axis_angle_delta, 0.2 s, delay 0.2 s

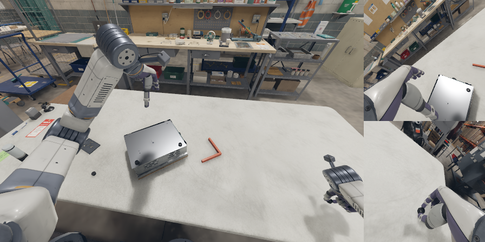R 408 -616 804, 0 0 -100, -17 -99 0, 6, tips 15 31 124, 16 62 125, 7 44 66, -10 42 59, -21 41 54. L 549 193 1180, 0 0 -100, -100 0 0, 96, tips 15 12 123, 21 -106 124, 4 -106 125, -13 -107 122, -28 -104 102. Base. Camera 131 12 1466, 71 11 -70, 15 -99 0

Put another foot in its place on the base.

right position: 0.0 -0.1 3.1; rotation: 0.78 0.63 0.06 0.1; gripper: 0.0; thumb: 0.0 0.5 -0.1; index: 0.1 -0.5 -0.1; middle: 0.0 0.0 0.0; ring: 0.0 0.0 0.0; little: 0.1 0.0 0.0
left position: 0.0 0.0 0.0
